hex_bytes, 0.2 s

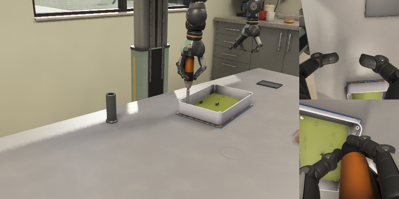R 164 344 1183, -4 100 3, -93 -5 36, 29, tips 0 -19 143, 23 6 146, 0 28 145, -23 5 146. L 529 339 1621, 0 100 0, 65 0 -76, 30, tips 0 24 129, 23 -103 129, 0 -23 131, -23 -101 130. Base. Camera 514, 0 35 94, 100 -1 0

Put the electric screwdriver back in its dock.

800800800800800800E36800800800800800800800800800800800800800800800800800800C2A800800800800800800800800800800800800800800800
